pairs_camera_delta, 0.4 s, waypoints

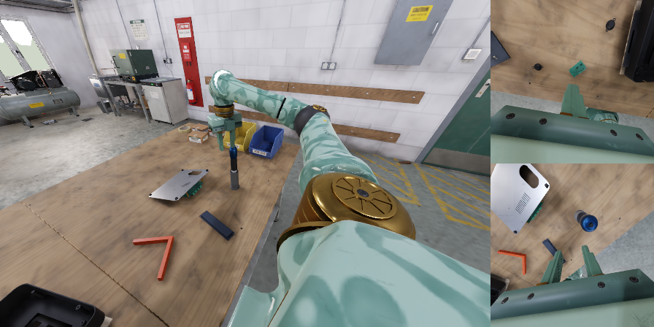R -70 -68 625, 0 82 57, 85 -30 43, 36. L -456 445 -11, 1 83 56, 45 -50 73, 0. Base. Head -63 35. Camera 560, 0 -82 -57

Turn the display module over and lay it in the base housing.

R: position x=-36 y=+152 z=-34 rotation rx=-0.1 ry=-11.9 rz=-8.0 | L: position x=+0 y=+0 z=+0 | base forward=+0 left=+0 turn_left=+0.0
